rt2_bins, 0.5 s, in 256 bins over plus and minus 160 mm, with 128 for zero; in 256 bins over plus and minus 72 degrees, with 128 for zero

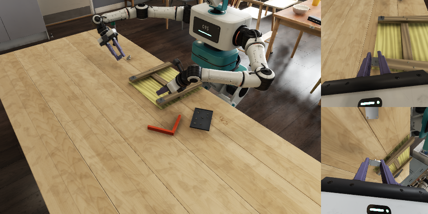R 519 -356 89, -20 61 -77, -60 54 59, 37. L 546 106 101, 17 -69 -70, -97 -24 0, 22. Base. Camera 1138 889 839, -46 -61 -65, -80 60 -1

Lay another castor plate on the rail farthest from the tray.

0 122 207 147 143 178 100 255 122 119 137 127 132 138 156 128 128 128
